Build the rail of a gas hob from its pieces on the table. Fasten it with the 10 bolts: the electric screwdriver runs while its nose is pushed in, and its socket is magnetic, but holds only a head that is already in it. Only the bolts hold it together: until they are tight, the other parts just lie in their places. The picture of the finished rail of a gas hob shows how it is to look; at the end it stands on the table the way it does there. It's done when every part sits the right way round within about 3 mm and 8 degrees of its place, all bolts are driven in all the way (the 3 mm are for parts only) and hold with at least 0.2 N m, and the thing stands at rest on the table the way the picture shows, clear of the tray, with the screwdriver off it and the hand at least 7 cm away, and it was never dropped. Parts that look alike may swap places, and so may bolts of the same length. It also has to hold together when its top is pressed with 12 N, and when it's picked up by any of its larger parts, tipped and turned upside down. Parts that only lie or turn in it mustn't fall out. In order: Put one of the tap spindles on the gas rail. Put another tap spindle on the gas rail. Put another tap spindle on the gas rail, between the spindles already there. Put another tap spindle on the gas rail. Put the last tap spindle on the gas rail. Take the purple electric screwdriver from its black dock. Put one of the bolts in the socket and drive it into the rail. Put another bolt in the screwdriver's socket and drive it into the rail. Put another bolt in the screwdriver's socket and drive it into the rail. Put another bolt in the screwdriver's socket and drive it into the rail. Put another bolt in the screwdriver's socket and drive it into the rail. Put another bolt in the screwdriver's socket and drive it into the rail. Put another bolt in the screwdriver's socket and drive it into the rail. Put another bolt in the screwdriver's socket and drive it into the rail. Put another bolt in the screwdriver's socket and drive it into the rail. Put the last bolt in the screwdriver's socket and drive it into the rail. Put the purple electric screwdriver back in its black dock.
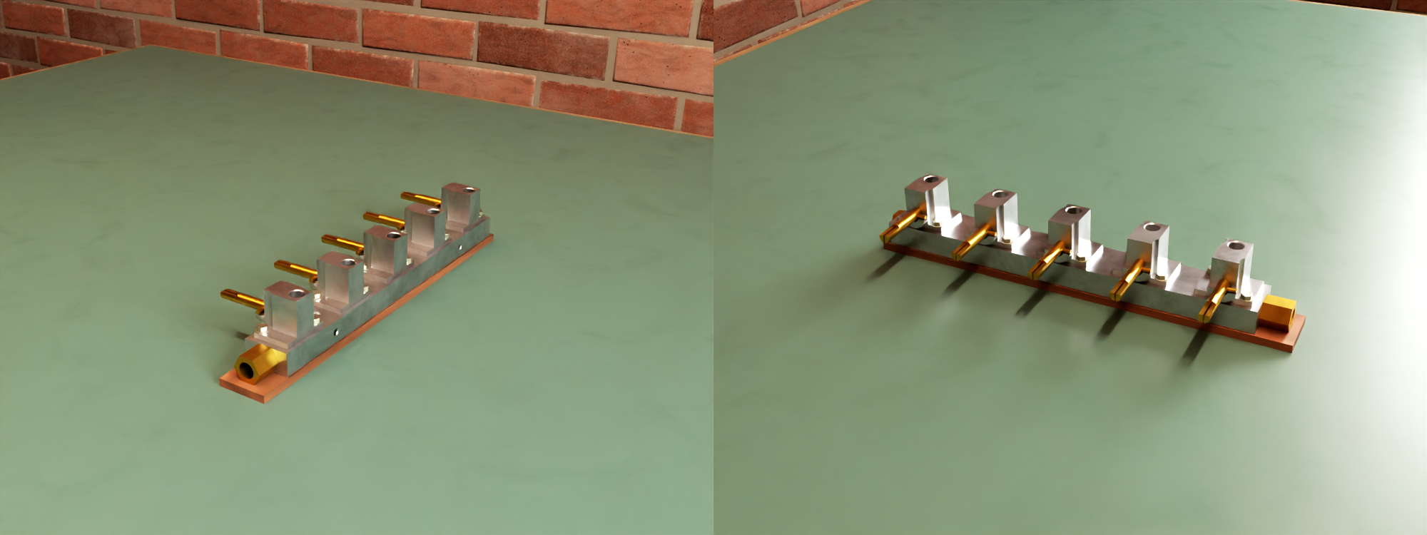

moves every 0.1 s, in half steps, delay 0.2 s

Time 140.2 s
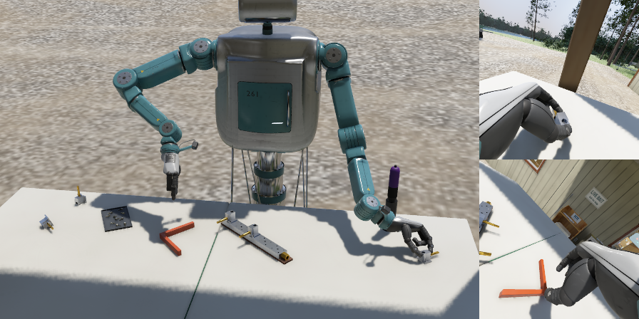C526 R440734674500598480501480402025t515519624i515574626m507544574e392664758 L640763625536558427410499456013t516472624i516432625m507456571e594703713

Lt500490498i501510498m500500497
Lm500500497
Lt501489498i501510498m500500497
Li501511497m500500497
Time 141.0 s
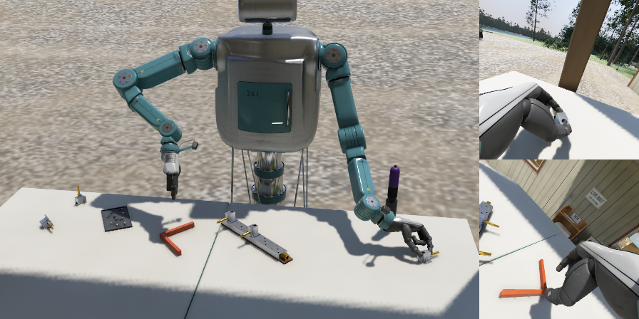C526 R440734674500598480501480402025t515519624i515574626m507544574e392664758 L640763625536558427410499456012t515472624i515433625m507456564e594703713

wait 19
Li501510498
hold
Lt502488497
Li502511497
hold
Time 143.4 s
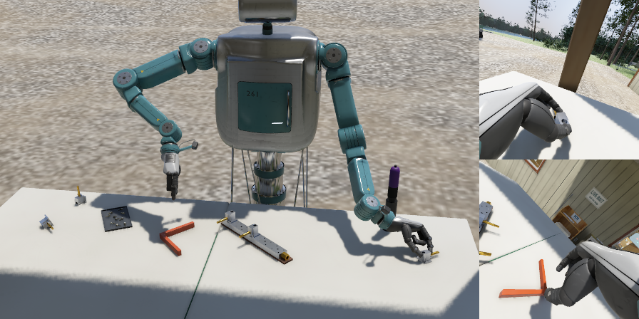C526 R440734674500598480501480402025t515519624i515574626m507544574e392664758 L640763625536558427410499456013t515472624i515433625m507455563e594703713

hold
Lt501488497
hold
hold
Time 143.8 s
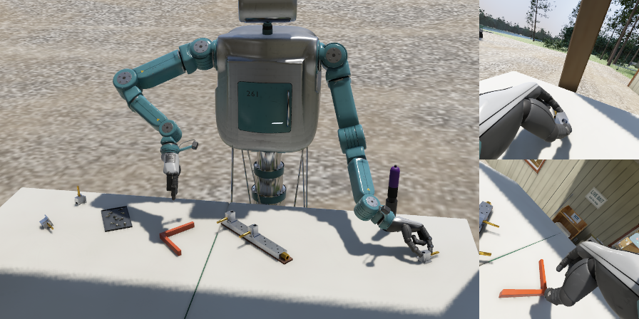C526 R440734674500598480501480402025t515519624i515574626m507544574e392664758 L640763625536558427410499456013t516472624i516433625m507455563e594703713

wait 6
L500492500
L500480500
L494468501504502502500
L484458505509508504500
L463458512521516508500
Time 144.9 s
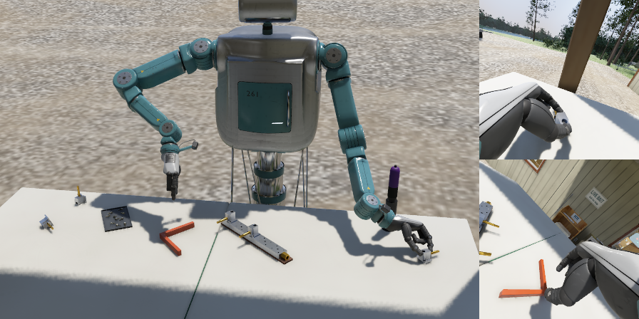C526 R440734674500598480501480402025t515519624i515574626m507544574e392664758 L640761625535558427410499456013t516472624i516433625m507455563e595704714

L443462517531526514500e513520546
L427468522538534517500
L419474524542538520500
L416478524540540521500
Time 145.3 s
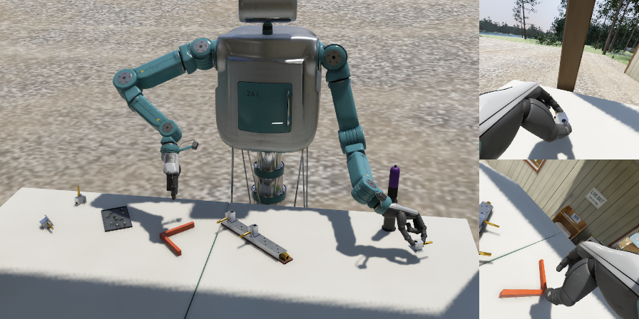C526 R440734674500598480501480402025t515519624i515574626m507544574e392664758 L632753628523570433406499466013t516472624i516433625m507455563e597709724

L418478523537542520500
L417482521534544519500e512496500
L415486517533548520500
L415488517532550523500
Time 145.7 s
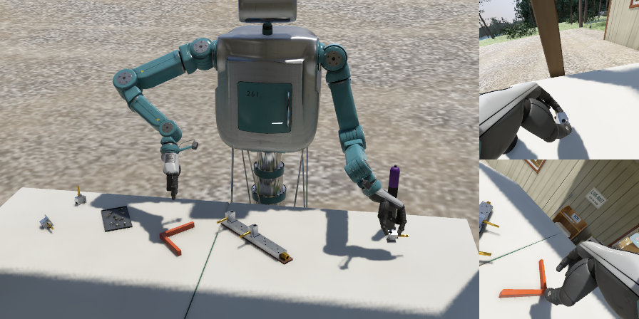C526 R440734674500598480501480402025t515519624i515574626m507544574e392664758 L614748634494588453401491494013t516472624i516433625m507455563e598710728

L415488517528552523500
L417490516523552524500
L420492517520550523500
L416492519518552522500
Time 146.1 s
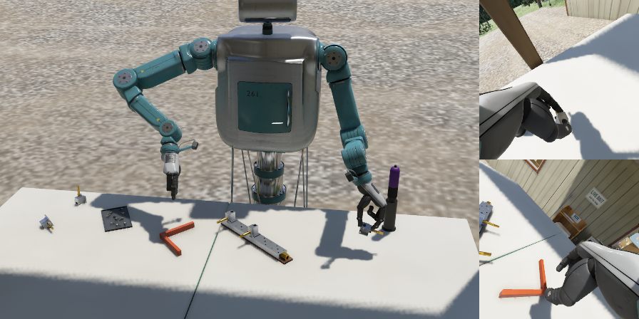C526 R440734674500598480501480402025t515519624i515574626m507544574e392664758 L594745639468593481407474526013t516472624i516433625m507455563e599709726

L412494519514554524500
L409496519511556526500e495496487
L407498520507556528500
L408500521505556527500
